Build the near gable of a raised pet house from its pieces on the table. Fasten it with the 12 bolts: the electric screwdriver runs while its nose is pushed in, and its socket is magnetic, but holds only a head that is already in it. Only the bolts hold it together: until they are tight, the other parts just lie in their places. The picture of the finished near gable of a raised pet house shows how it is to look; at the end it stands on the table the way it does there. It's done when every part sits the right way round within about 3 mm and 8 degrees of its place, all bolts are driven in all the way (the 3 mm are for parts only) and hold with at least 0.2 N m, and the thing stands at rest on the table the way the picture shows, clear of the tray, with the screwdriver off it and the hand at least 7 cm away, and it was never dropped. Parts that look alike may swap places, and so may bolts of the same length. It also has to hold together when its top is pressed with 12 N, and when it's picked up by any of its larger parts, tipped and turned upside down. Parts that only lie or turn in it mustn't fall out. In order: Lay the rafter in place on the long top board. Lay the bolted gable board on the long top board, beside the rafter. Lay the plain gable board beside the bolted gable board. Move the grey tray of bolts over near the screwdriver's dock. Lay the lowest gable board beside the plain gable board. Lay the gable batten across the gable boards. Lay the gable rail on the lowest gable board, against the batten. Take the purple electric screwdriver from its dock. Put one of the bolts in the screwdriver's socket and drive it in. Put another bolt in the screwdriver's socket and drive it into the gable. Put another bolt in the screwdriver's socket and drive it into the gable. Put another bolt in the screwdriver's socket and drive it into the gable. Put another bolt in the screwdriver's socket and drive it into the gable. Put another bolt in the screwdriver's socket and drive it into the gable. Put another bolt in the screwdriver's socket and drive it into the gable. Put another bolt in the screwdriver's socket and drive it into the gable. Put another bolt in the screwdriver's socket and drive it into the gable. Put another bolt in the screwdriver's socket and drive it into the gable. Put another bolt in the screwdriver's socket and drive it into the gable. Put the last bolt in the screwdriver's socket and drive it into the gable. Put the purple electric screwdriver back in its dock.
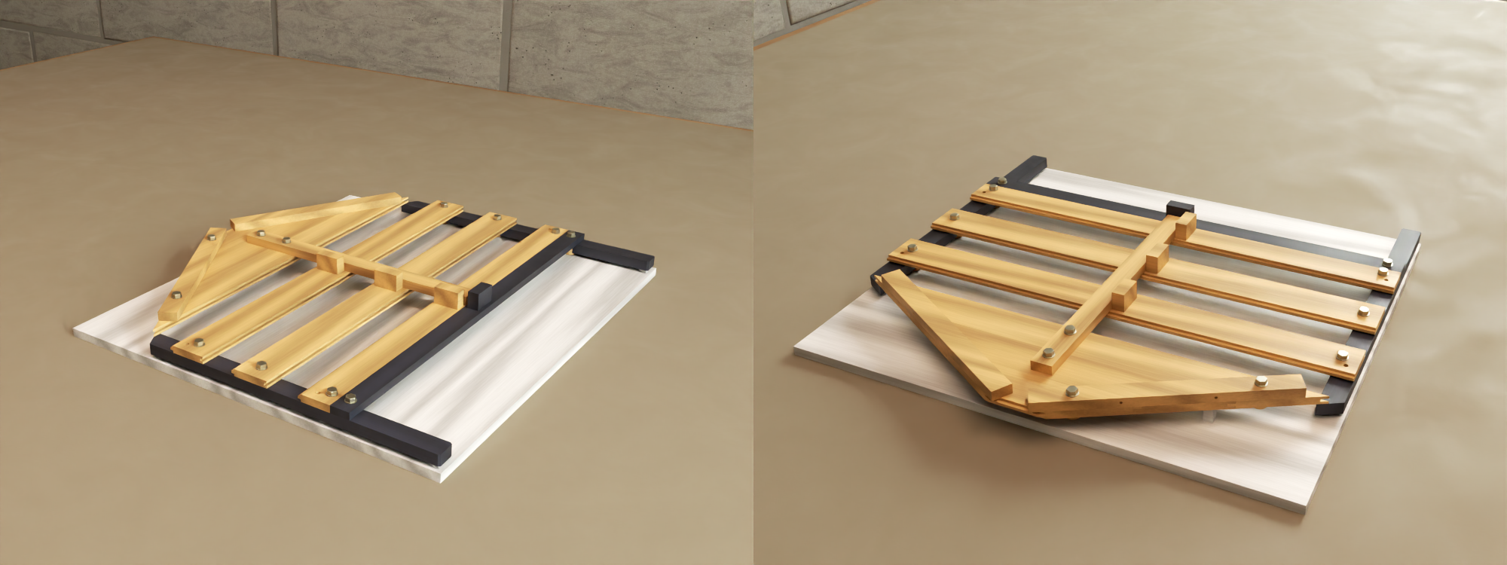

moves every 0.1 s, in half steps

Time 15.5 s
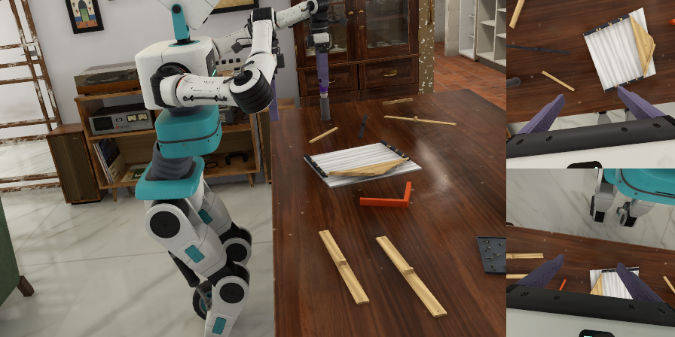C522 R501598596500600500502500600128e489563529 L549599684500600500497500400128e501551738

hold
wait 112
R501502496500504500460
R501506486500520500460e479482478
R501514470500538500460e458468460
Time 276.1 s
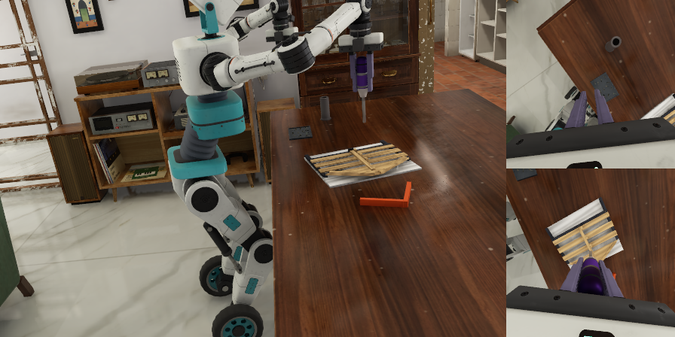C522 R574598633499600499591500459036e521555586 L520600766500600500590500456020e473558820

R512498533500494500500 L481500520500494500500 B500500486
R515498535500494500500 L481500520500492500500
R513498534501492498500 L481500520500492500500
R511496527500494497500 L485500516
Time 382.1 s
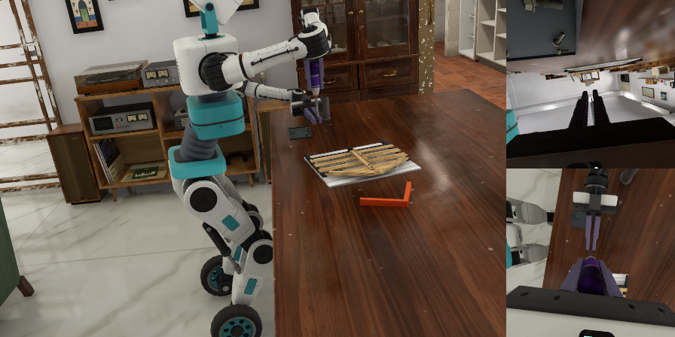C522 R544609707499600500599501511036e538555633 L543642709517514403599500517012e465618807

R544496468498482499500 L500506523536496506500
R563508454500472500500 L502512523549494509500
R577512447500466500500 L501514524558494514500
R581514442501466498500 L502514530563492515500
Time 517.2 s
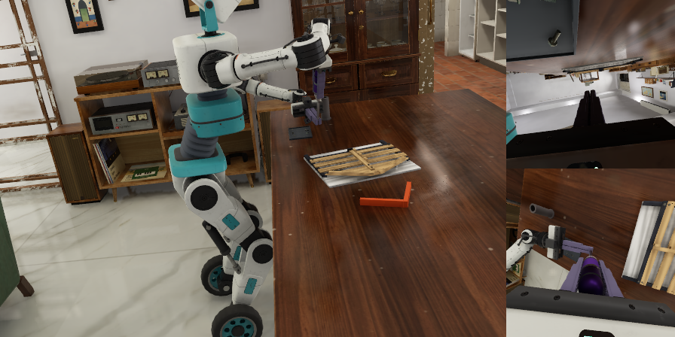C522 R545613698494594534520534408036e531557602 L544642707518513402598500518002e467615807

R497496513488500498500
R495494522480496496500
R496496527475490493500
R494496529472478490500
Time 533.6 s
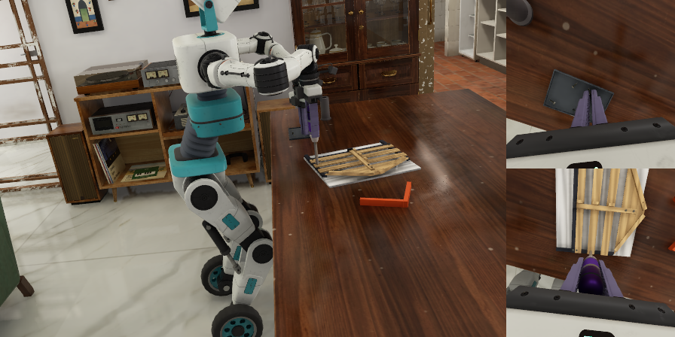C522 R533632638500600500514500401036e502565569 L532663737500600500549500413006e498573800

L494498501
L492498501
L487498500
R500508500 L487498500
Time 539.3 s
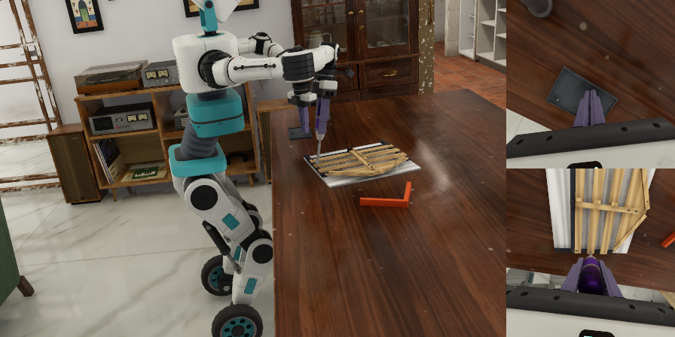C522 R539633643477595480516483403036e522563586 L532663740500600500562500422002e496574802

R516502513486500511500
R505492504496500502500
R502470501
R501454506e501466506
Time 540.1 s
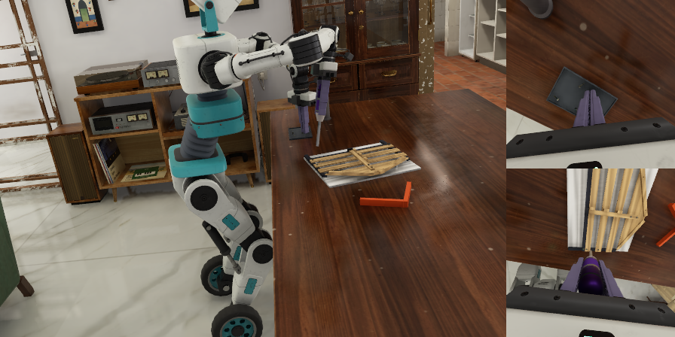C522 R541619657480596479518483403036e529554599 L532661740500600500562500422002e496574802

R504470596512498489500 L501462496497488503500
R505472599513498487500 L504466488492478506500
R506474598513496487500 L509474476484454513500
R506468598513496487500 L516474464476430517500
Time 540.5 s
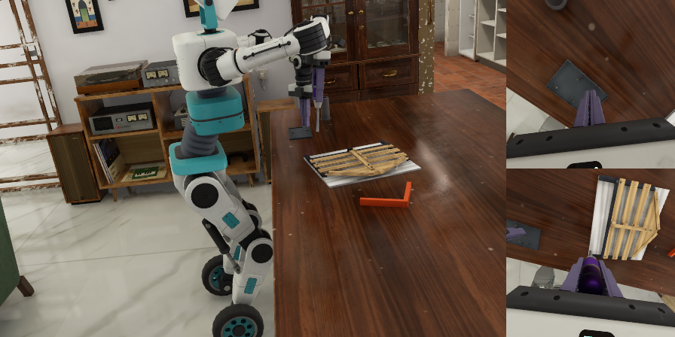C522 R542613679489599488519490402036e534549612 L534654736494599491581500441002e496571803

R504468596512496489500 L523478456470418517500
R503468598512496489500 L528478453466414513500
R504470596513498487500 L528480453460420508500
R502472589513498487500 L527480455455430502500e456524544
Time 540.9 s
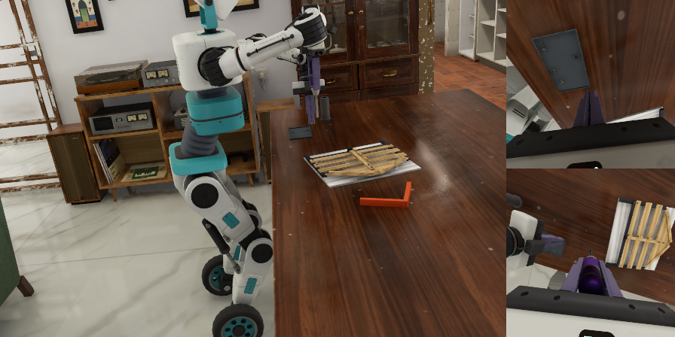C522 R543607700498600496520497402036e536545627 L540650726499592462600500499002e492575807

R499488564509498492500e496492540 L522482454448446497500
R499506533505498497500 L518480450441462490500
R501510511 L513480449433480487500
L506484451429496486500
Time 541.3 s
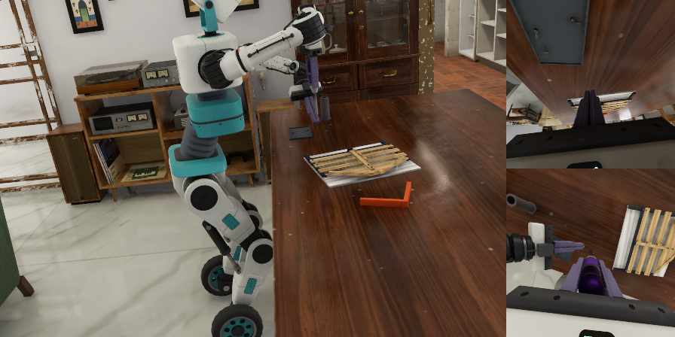C522 R543607707501600500521500402036e535544632 L543646715517566427597501523002e480586815

L504484457426506483500
R500498500 L502484460427508482500
L500488469437506485500
L498490477453504488500
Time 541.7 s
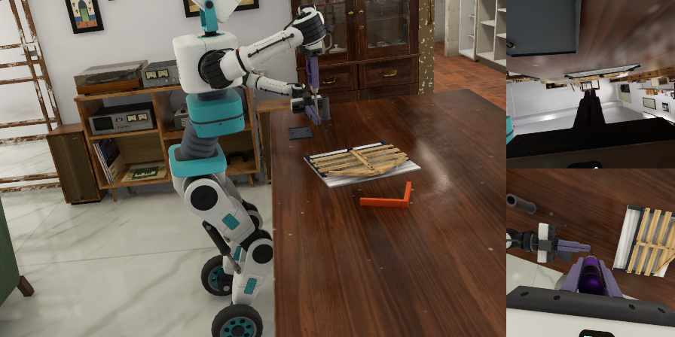C522 R543608707500600500521500402036e535544632 L544643708518521404598501518002e469610810

L497494487474502491500
hold
hold
hold
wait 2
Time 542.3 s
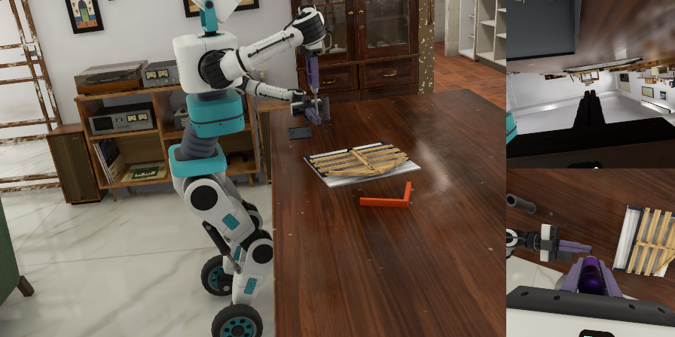C522 R543608707500600500521500402036e535544632 L544642707518514402598500518002e467616807

hold
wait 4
R501498496504500501500
R503498487513500503500
R505502478525500505500
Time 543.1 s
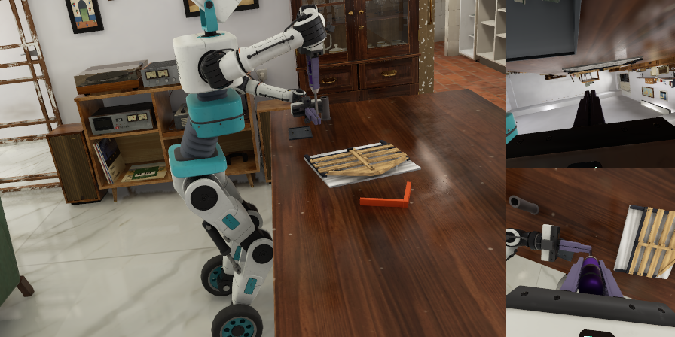C522 R543608705499600507521507403036e536546628 L544642707518514402598500518002e467616807

R504506473529500506500
R506510471529500506500
R506510474529500506500 L500498500
R505510478525500505500
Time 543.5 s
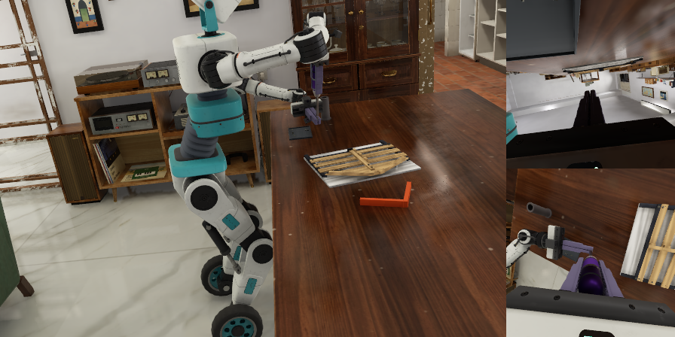C522 R544610699495596529520529407036e533554609 L544642707518514403598500518002e467616807

R501508486515500504500
R499506494506500502500
R500504500
R500504500
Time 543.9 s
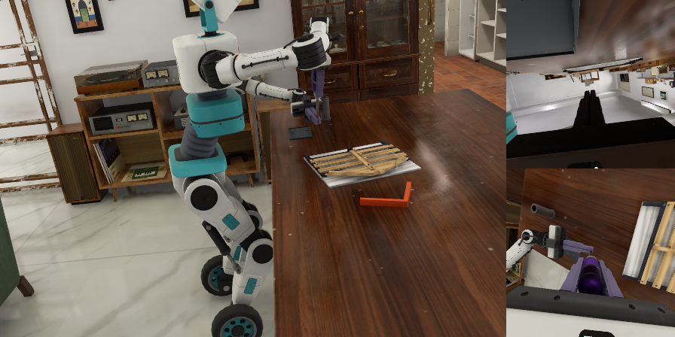C522 R544612698494594533520534408036e531557603 L544642707518514403598500518002e467616807

hold
R499502502
hold
R499498507496500499500
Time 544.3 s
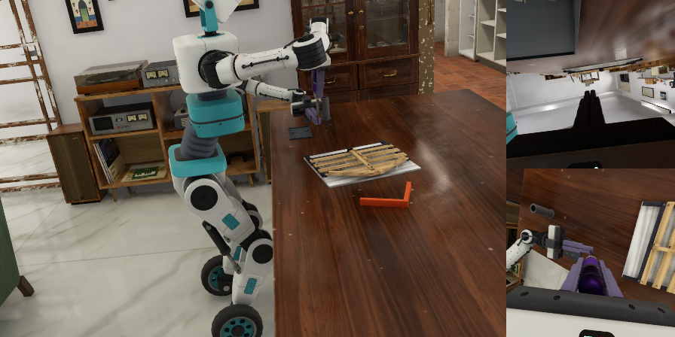C522 R544612698494594533520533408036e531558603 L544642707517514403598500518002e467616807

R497496516487500497500
R495494525478496495500
R494494529474488494500
R496494527474474491500
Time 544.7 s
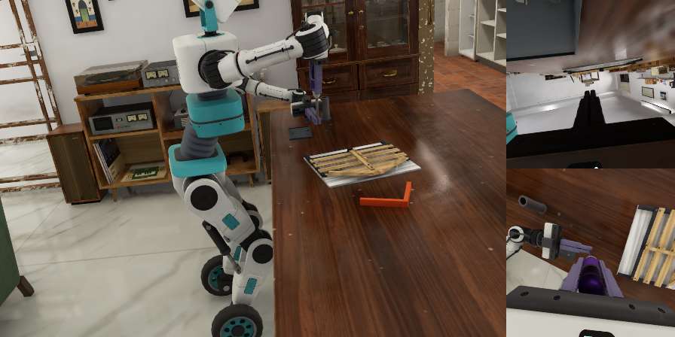C522 R544611703497599514528515405036e535552617 L544642707517514403598500518002e467616807

R495496525476454488500
R495498519482436490500
R498500512487424494500
R501500506494420498500e502500520
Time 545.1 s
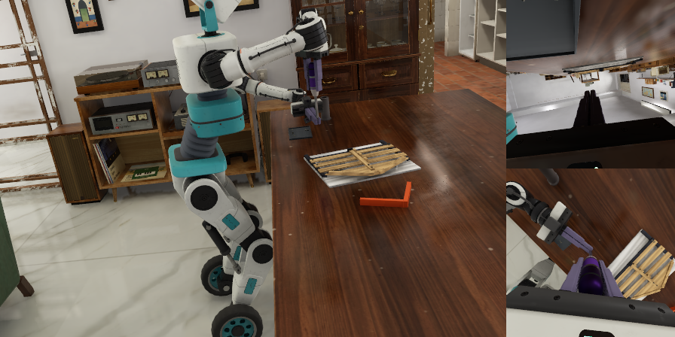C522 R543611707500600499571500430036e537549632 L544642707518514403598500518002e467616807

R502500501498418499500 L500498500497500500500
R501498498500420500500
R501498498502424501500
R501498498502430501500
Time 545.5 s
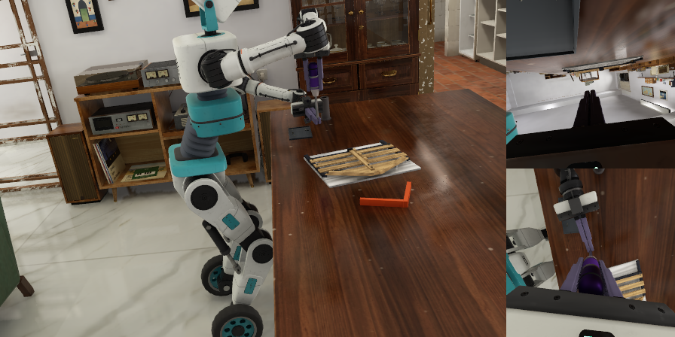C522 R544611707500600500598500481036e537551632 L544642707517513402598500518001e467616806

R501496498500438500500
R501496498500454500500
R500496500500474500500
R500496500500490500500
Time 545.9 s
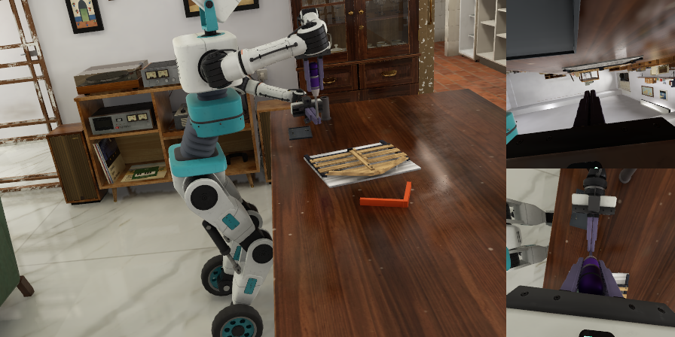C522 R544611707500600500599500510036e538552632 L544641707517513402598500518002e467616806

hold
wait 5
L500502500502500501515
L500502500502500501510
R500496500
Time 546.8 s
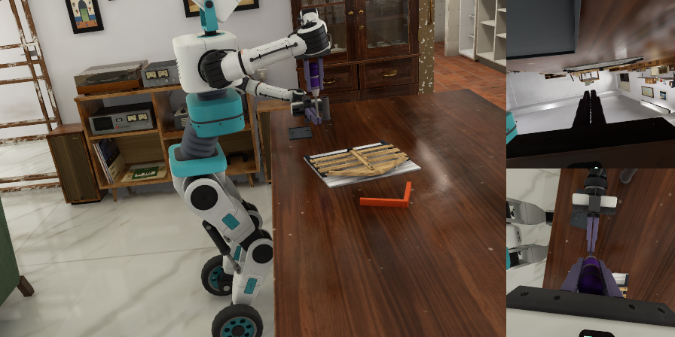C522 R544611707500600500599500510036e538552632 L544642707517513402598500518014e467616806

hold
hold
hold
R500496500500498500500 L499500502
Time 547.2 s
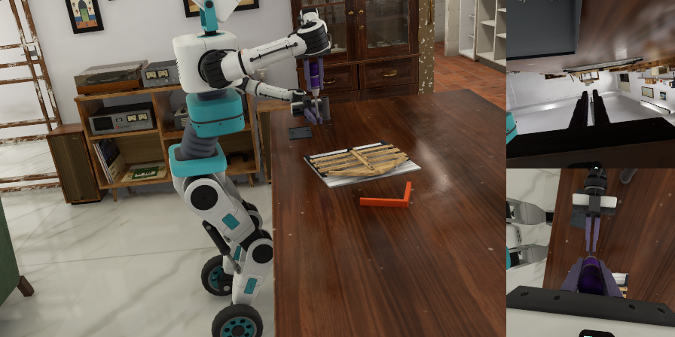C522 R544611707500600500599500511036e538552632 L544642707517513402598500518012e467616806

R503486497 L497498513503500500500
R508476494500496500500 L495498525510500500500
R523482478500490500500 L499506527533496507500
R541496459500484500500 L500514528555494511500
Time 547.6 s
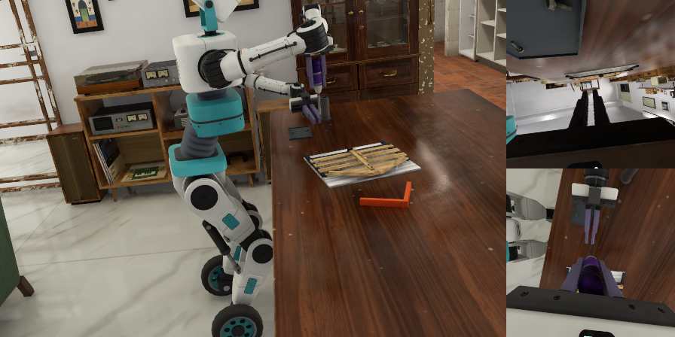C522 R548607703500600500599500517036e537551630 L543643712518531407598500519012e467610811

R555508445500478500500 L502516530568492514500
R565512439500474500500 L501518534571492517500
R569514437500472500500 L495516545571494517500
R571516434500470500500 L487516557570496518500
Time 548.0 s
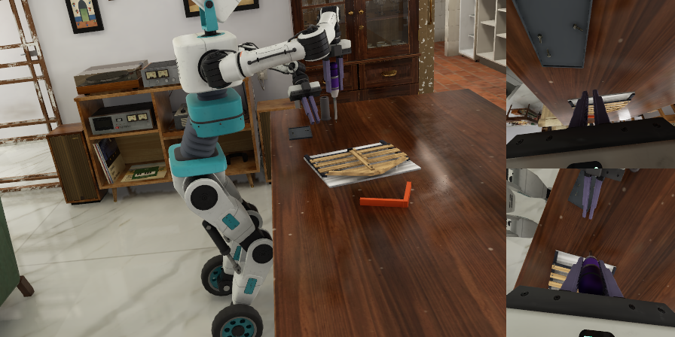C522 R562611690500600500593500536036e537555621 L542647720516575436597500524012e478585817

R576516433498470499500 L477516566564502516500
R576514433498468499500 L465516575557508513500
R574512434498468499500 L453516583549514509500
R576512433500470497500 L447516588542520508500e496466505
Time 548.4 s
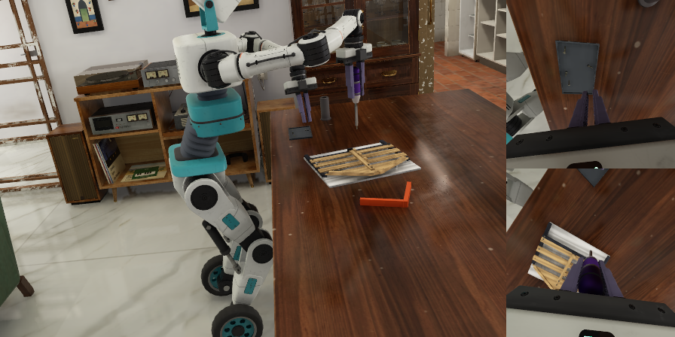C522 R579614675500600499582501557036e536558615 L534650737506596471599499517012e484573815

R576514433501468498500 L444514591538524507500
R576516433500468500500 L441514591536524506500
R576518433498468499500 L447518581530520504500
R577514434500468497500 L460518562524516502500
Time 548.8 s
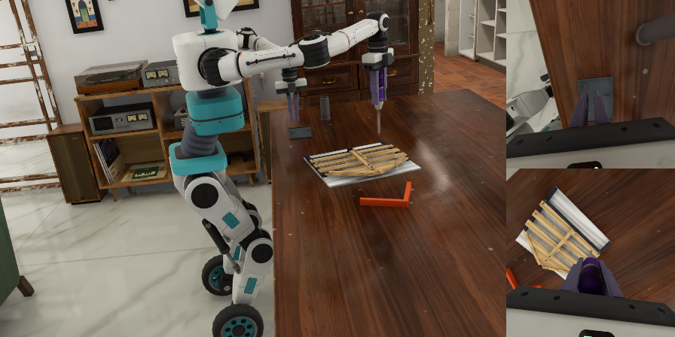C522 R595618660499600499566501575036e536559614 L523653756500600495600500501012e479568818

R571516442500472497500 L474526538517510501500
R556520453500478497500 L488532518
R537526471498484499500 L495524506502502501500
R517530488498492499500 L499510502
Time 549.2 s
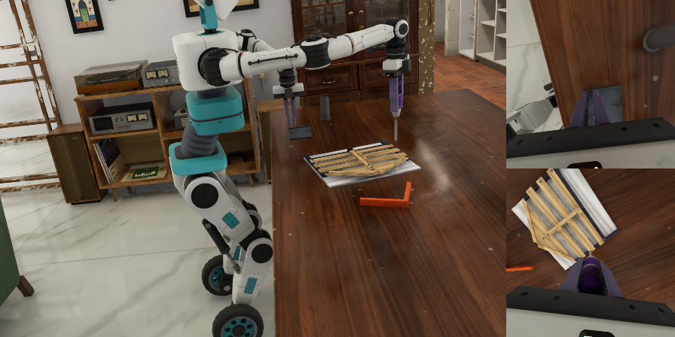C522 R606624651499600500555501584036e538561620 L520659760500600500600500498012e478570819

R504522501
R500508503
hold
hold
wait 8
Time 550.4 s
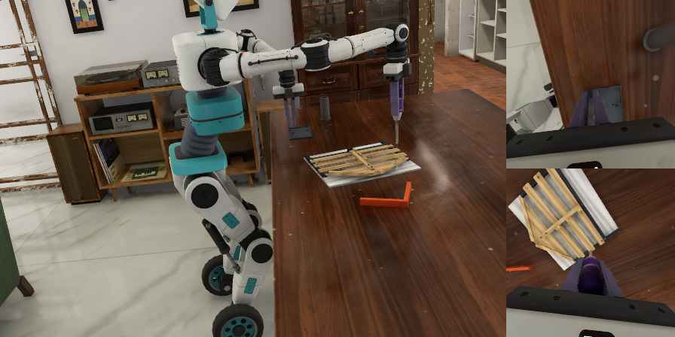C522 R606626651500600499554501584036e538563620 L520659760500600500600500498012e478570819

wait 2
R496500502
R493502505
R492504506
R495506503
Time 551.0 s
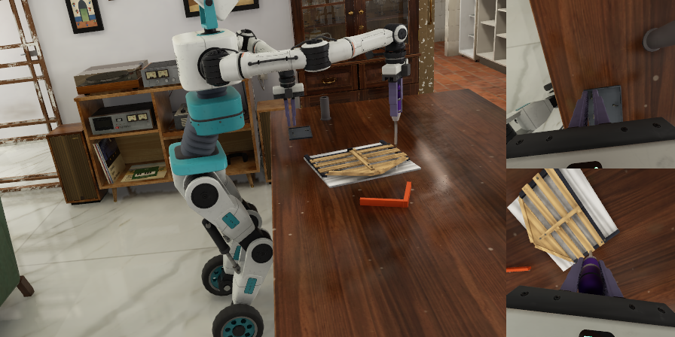C522 R605627652500600499554501584036e537563619 L520659760500600500600500498012e478570819

R500506500
R501504498
R502504501
hold
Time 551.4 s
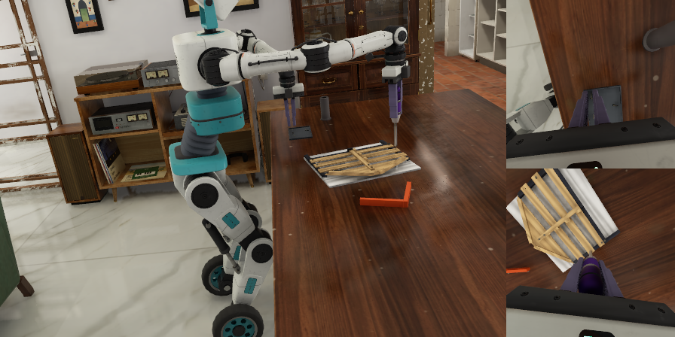C522 R605629652500600499554501584036e538564619 L520659760500600500600500498012e478570819

R500502500
R499502502
R499502502
R500500500
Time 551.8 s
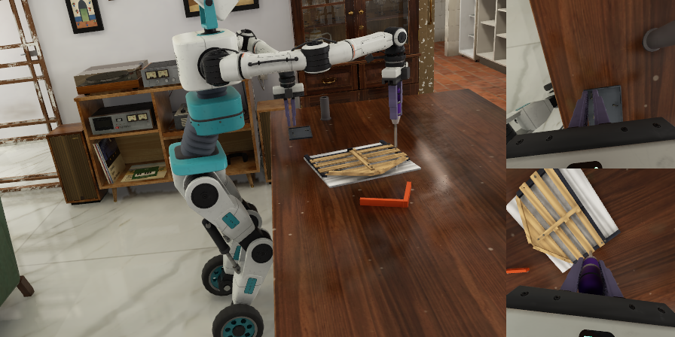C522 R605630652500600499554501584036e538564619 L520659760500600500600500498012e478570819

R500502500
hold
R499502502
R500502500
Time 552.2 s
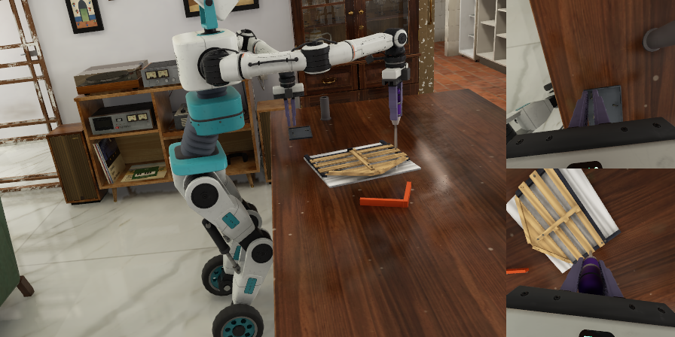C522 R605631652500600499554501584036e538565619 L520659760500600500600500498012e478570819

R500502500
R500498500
hold
hold
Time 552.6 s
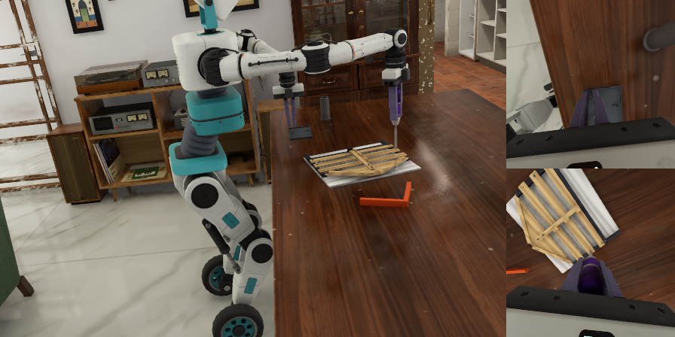C522 R605631652500600499554501584036e538565619 L520659760500600500600500498012e478570819

hold
hold
hold
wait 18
R500502500 L501502496501500506500
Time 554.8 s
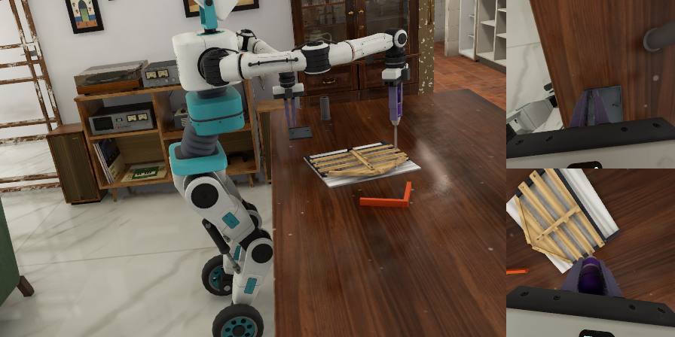C522 R605631652500600499554501584036e538565619 L520659760499600500600501498012e478570819

R498506499 L499504492501502514500
R498510499 L500506490500502516500
R498514499 L501506493501500514500
L501506496501500514500
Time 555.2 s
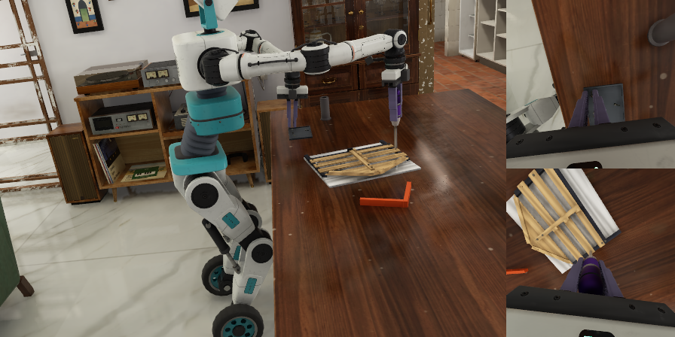C522 R605631652500600499554500584036e537565619 L520660758488599501599512497012e484571815

L501508498501500511500
R500510500 L500510500
L500508500
L501506498
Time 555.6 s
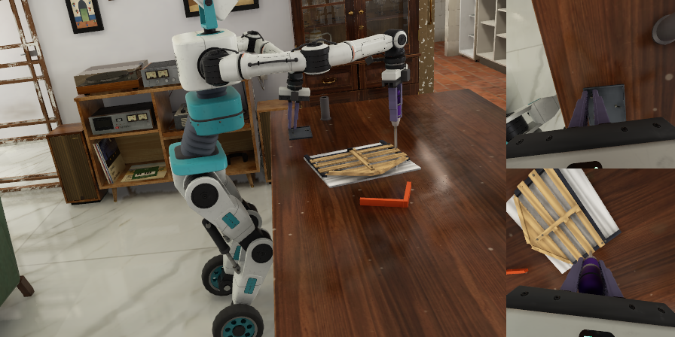C522 R605631652500600499554501584036e538565619 L520662758484599501599516497012e486572813

R498510499 L501504498
L500504500
R500510497 L502504501
L504502501
